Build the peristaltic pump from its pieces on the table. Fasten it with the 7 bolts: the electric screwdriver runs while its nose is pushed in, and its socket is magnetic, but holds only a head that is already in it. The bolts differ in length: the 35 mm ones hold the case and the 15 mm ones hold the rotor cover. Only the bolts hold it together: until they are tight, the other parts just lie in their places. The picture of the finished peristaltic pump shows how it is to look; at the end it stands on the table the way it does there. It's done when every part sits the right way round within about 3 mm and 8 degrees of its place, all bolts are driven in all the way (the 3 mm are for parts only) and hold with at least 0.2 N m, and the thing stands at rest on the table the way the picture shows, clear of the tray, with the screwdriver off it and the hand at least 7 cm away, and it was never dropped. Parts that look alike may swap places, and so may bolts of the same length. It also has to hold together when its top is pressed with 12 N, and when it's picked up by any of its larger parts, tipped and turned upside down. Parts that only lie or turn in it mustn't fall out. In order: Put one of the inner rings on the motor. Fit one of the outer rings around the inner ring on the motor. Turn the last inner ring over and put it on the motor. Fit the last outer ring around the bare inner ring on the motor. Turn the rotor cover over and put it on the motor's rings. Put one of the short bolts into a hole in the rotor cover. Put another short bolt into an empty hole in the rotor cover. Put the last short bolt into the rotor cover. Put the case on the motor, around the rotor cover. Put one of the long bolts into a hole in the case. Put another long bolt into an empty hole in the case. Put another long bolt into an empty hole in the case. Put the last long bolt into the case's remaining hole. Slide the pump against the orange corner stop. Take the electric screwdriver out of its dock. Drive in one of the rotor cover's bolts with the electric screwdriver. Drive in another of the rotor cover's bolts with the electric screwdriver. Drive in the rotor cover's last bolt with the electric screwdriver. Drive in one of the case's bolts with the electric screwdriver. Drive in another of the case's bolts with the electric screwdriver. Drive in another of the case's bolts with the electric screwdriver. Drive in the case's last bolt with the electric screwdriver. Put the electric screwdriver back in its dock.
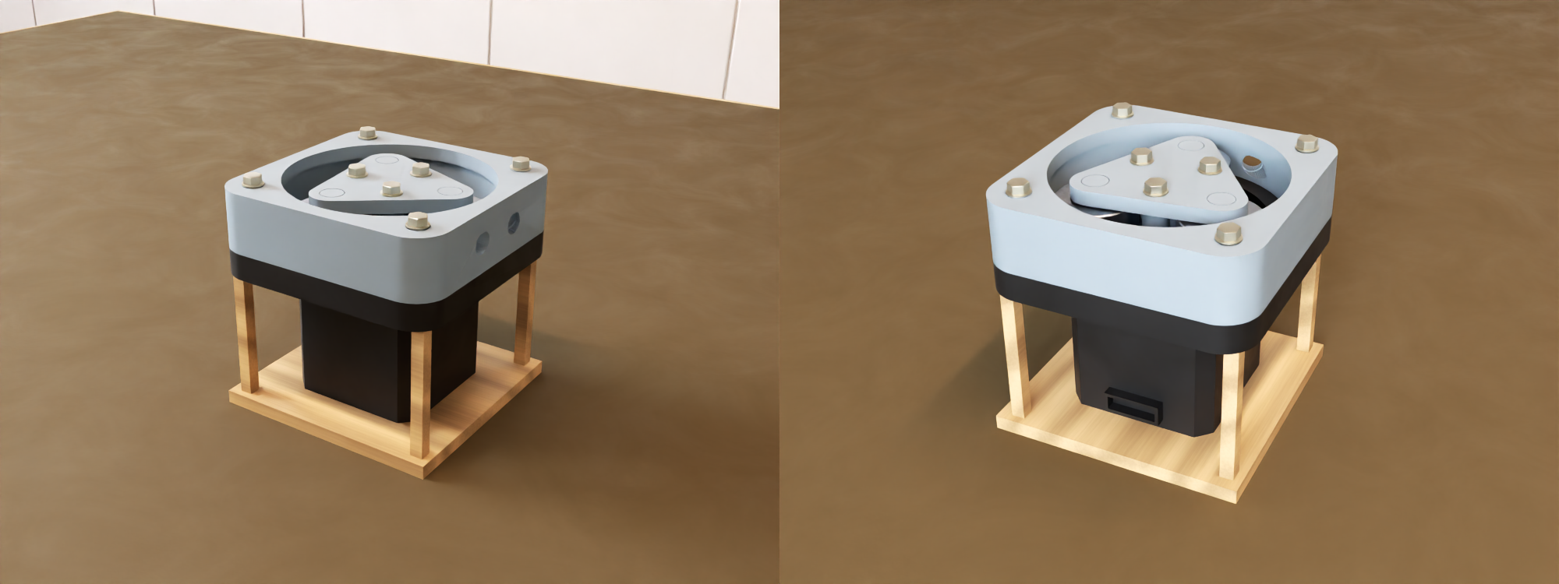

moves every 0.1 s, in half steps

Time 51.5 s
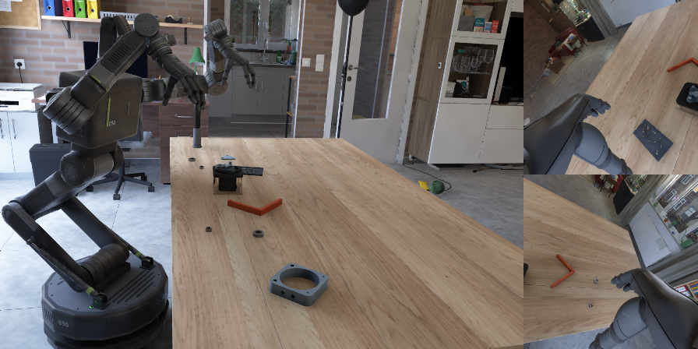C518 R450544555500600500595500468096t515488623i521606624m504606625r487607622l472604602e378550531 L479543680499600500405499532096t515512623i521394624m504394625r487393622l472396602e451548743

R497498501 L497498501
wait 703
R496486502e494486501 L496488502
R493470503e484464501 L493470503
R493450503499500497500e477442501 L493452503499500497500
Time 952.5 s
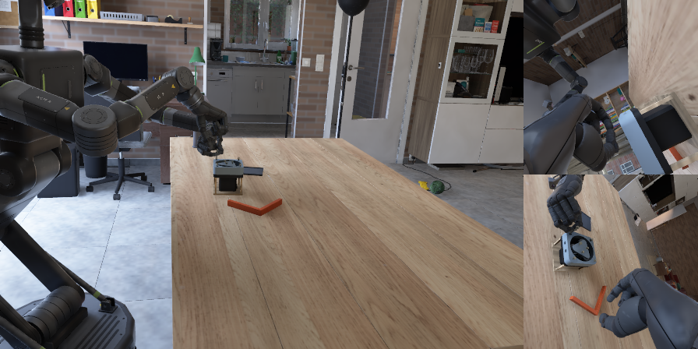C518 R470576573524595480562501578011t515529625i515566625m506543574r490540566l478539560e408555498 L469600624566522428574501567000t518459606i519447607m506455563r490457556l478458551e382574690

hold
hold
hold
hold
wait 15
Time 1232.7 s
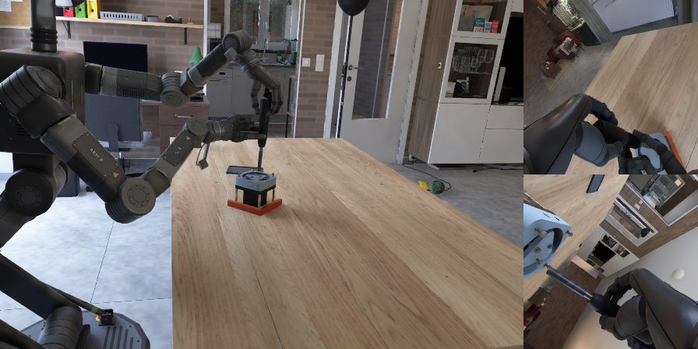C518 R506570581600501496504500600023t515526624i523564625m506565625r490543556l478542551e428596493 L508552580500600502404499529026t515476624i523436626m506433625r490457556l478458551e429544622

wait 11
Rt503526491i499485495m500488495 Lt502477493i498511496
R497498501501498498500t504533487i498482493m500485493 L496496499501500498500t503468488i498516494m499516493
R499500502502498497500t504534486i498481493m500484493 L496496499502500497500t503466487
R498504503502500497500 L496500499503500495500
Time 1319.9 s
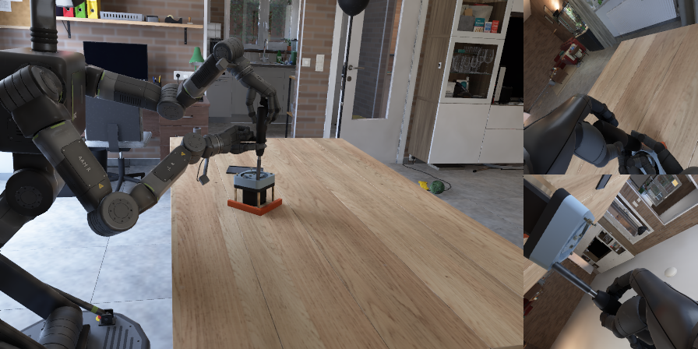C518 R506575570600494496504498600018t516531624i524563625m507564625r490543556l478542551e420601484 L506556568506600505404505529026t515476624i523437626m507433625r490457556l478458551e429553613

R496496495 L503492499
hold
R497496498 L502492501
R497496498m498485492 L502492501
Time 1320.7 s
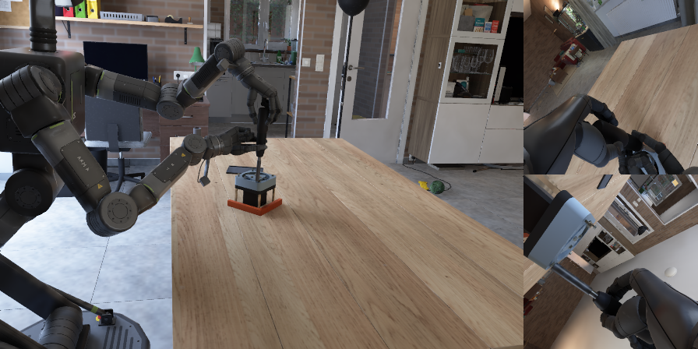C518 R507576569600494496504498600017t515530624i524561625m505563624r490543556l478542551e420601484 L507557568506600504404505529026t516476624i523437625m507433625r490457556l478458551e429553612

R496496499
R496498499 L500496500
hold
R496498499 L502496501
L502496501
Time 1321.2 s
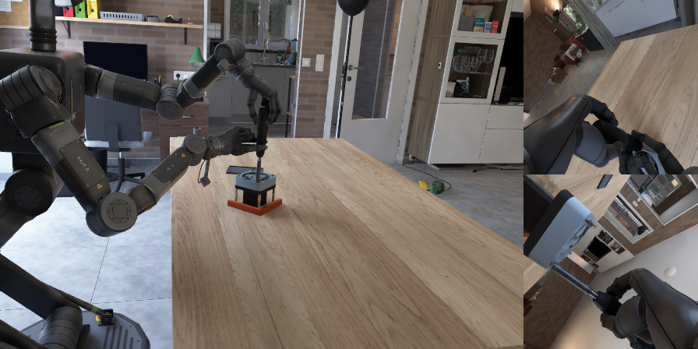C518 R507576569600494496504498600017t515530624i524561625m507563624r490543556l478542551e420601483 L507557568506600504404505529026t515476624i523437625m507433625r490457556l478458551e429553612

Li499507498
Rt503517495
Lt497475492
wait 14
Rt504518495
hold
hold
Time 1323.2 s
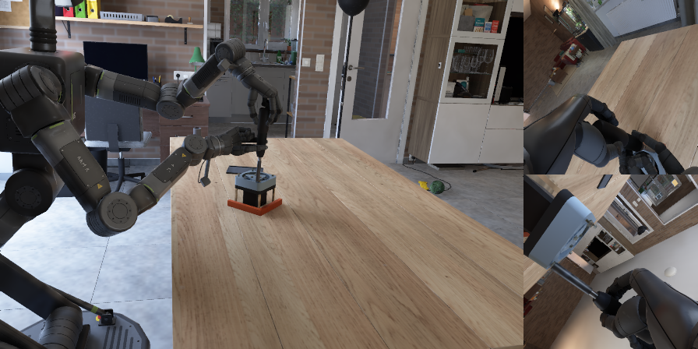C518 R507576569600494496504498600017t515530624i524561625m507563624r490543556l478542551e420601483 L507557568506600504404505529026t516476624i524437625m507433625r490457556l478458551e429552612

hold
hold
hold
hold
hold
hold
hold
hold
hold
hold
Lm499513494
hold
hold
hold
hold
hold
hold
Rt504518494
Lt497475492
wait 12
Li499506498
hold
Lt498475492
hold
hold
hold
hold
Ri498489496
hold
hold
hold
hold
hold
hold
hold
hold
hold
hold
hold
L502494501
R494494501 L502492501
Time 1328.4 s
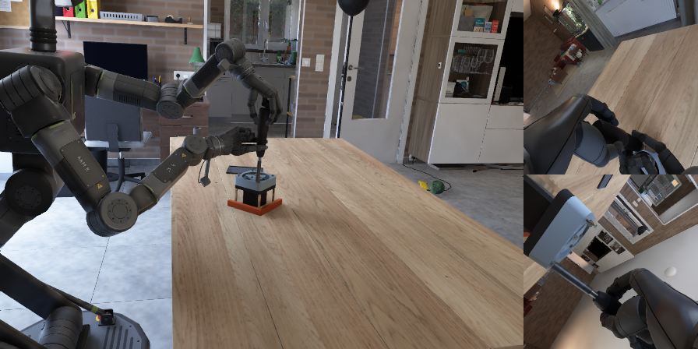C518 R507576569600494496504498600017t515530624i524561625m507563624r490543556l478542551e420601483 L507557568506600504404505529026t516476624i524437625m507433625r490457556l478458551e429552612

R494492501 L499490502
R492490502 L497488501
R492488502 L497486501
R494486501 L499484502
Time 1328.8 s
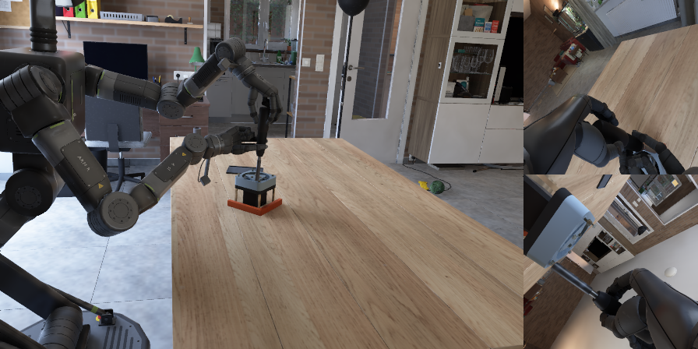C518 R507575569600494496504498600017t516530624i524561625m507563624r490543556l478542551e420601483 L507556568506600504404505529026t516476624i524437625m507433625r490457556l478458551e429552612

R494484501t503518494 L500482500
R494484501 L500482500
R494484498 L498482499
R494484498 L498482499
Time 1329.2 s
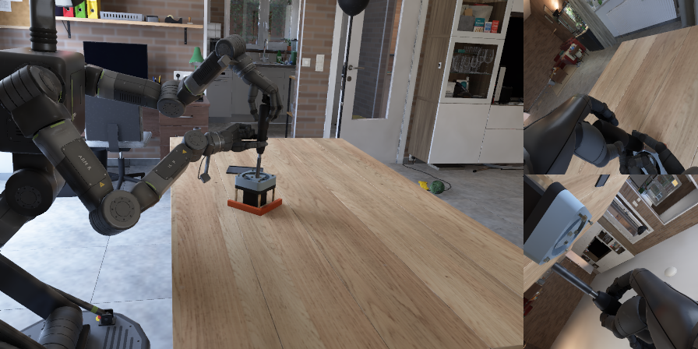C518 R507573569600494496504498600017t515530624i524561625m507563624r490543556l478542551e422600483 L507554568506600504404505529026t516476624i524437625m507433625r490457556l478458551e430550611

R494486501 L500484500
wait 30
Lm499514494
hold
hold
hold
hold
hold
hold
hold
hold
hold
hold
hold
hold
hold
Rt502518494
hold
hold
Rt503518494
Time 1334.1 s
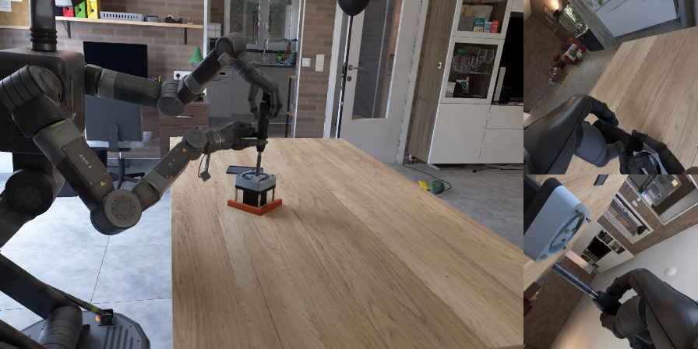C518 R507572569600494496504498600016t515530624i524561624m507563624r490543556l478542551e422599483 L507553568506600504404505529026t516476624i524437625m508433625r490457556l478458551e430549611

hold
hold
hold
hold
hold
hold
Lt498474492
Ri498490496
hold
hold
hold
hold
hold
Lm498514493
hold
hold
hold
hold
hold
hold
hold
hold
hold
hold
hold
Lt497474492
hold
hold
hold
hold
Ri499490497
hold
Rt502518494
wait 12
Rt503518494
hold
Lt496474491
hold
hold
hold
Rt502514496i498493498m499490496
Rt501505499i499497499m500497499
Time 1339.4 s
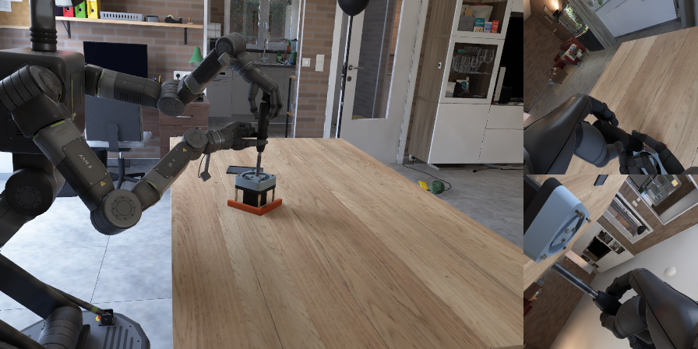C518 R507572569600494496503498600016t516531623i524561625m507563624r490543556l478542551e422599483 L507553568506600504404505529026t516476624i524437625m506433625r490457556l478458551e430549611

Rt500499500i500501500m500501500
Rt500499500
Rt500498500i500501500m500501500
Ri500501499m500501499 L498492499
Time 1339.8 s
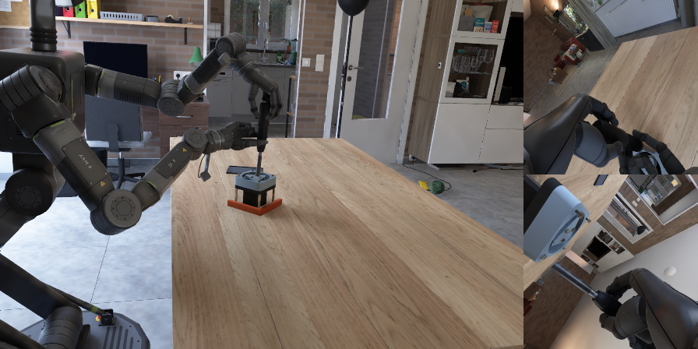C518 R507571569600494496503498600022t515528624i525564625m507566625r490543556l478542551e422599483 L507553568506600504404505529026t516476624i524437625m506433625r490457556l478458551e430549611

Rt500494500i500506500m500505499r500499501l500499501
Rt500490500i500513499m499511499r500497503l501498503
Ri499513500m499512500r500498506l501498505
Ri499508500m499506500l500499504 Lt499475492
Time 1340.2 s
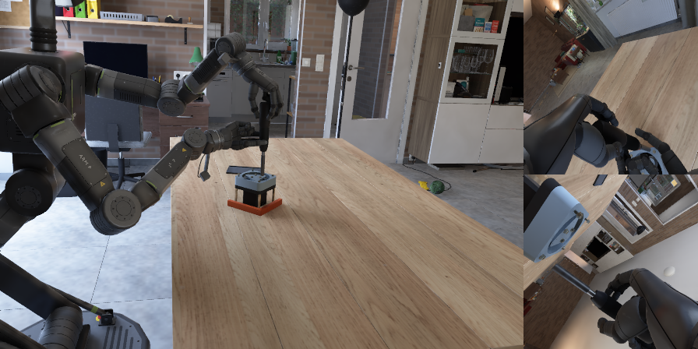C518 R507571569600494497503498600041t515520624i524576625m506576624r490540559l479540554e422599483 L507552568507600504405505529025t513475624i524437625m506432624r490457556l478458551e430550611

Ri499501501m500500501r500500503 L497494501t501475492
Rr500500502l500500502
Ri500498500r500500502
Rr500500502l501500502
Rr500500502 Lt502475492
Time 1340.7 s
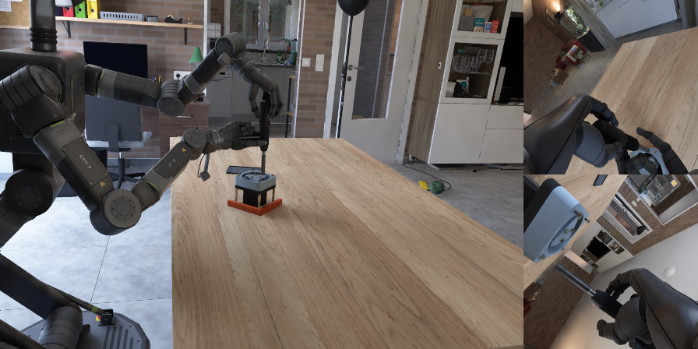C518 R507571569600494497503498600044t515518624i524576625m506576625r490540564l479539558e422599483 L508552568507600504405506529025t513475624i524437625m506432624r490457556l478458551e430550611

Rr500500502l500500502
Rr500500502
hold
Lt502474492
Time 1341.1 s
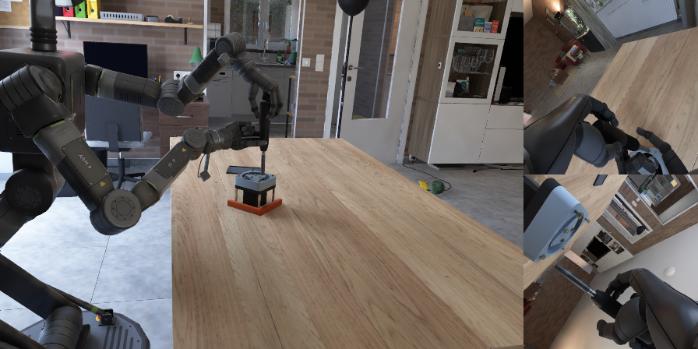C518 R507571569600494497503498600044t515518624i524576625m506576625r490540566l478539559e422599483 L508552568507600504405506529025t513475624i524437625m506432624r490457556l478458551e430550611

hold
hold
Li498507498
hold
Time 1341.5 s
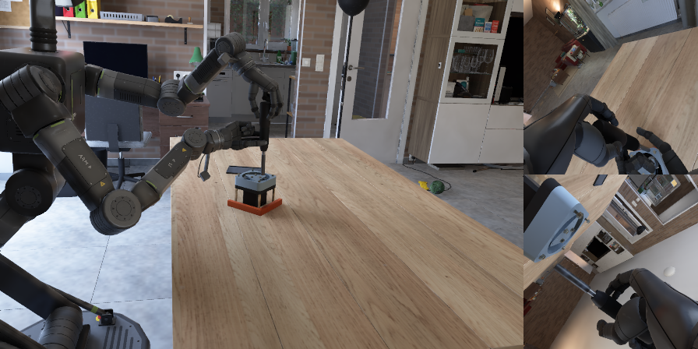C518 R507571569600494497503498600044t515518624i524576625m506576625r490540566l478539559e422599483 L508552568507600504405506529025t514475624i524437625m506432624r490457556l478458551e430550611

Lt502475491
Lt503475492
hold
hold
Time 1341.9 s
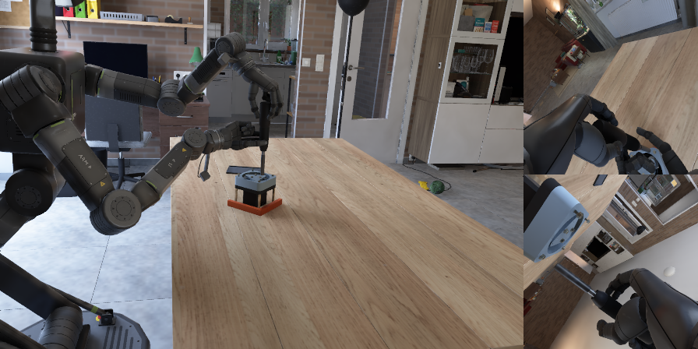C518 R507571569600494497503498600044t515518624i524576625m506576625r490540566l478539559e422599483 L508552568507600504405506529025t515475624i523437625m506432624r490457556l478458551e430550611

hold
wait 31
R497496501502500501500 Lt503475492
R496494502
R495492504502500504500
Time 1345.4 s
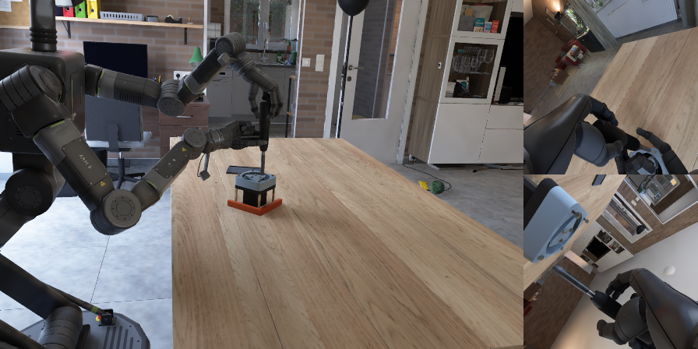C518 R506571569600494497503497600044t515518624i524576625m506576625r490540566l478539559e422599483 L508552568507600504405506529025t516475624i523437625m506432624r490457556l478458551e430550611

R497492505503498507500 Li498508498
R497492505503498507500
R496494502502500504500 Lt500475492
Li499509497
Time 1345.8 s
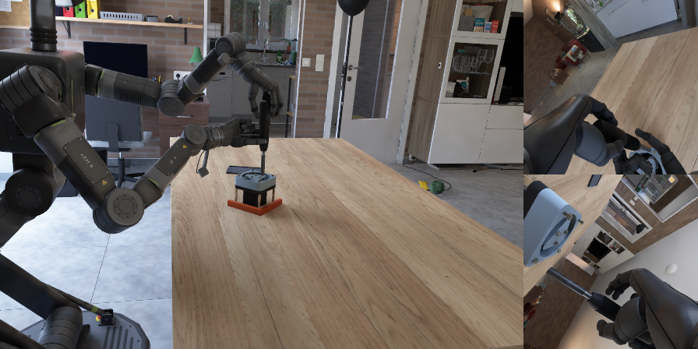C518 R506570570600498497503495600044t515518624i524576625m506576625r490540566l478539559e424598483 L508552568507600504405506529025t517475624i522436625m506432624r490457556l478458551e430550611

R497496501502500501500
Rm500499500
Rt500504500i500496500m500495500
Rm500495500 Lt499475491
